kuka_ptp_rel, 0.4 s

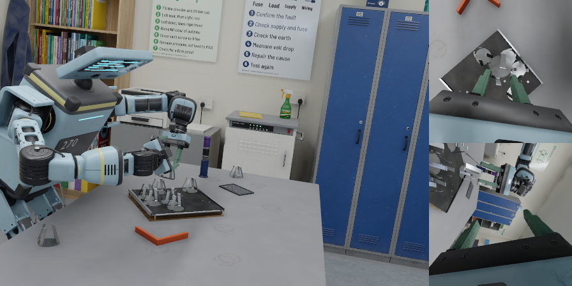R joints 99 47 -74 95 -15 44 153, 541 -70 276, 1 100 0, -51 0 86, 96. L joints 128 45 -96 113 -74 66 -33, 468 113 185, 0 -40 -92, -99 13 -6, 43. Torso joints 375. Base. Camera 1172 -1568 649, -29 94 -20, 94 32 11

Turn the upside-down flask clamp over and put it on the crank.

R: PTP_REL {A1 1.83, A2 0.38, A3 0.13, A4 0.92, A5 -0.20, A6 -0.50, A7 1.47}
L: PTP_REL {A1 8.74, A2 -5.94, A3 -8.22, A4 3.12, A5 -3.50, A6 10.14, A7 14.94}
L: GRIP(32.7)
SET_torso({t1 -10.6})
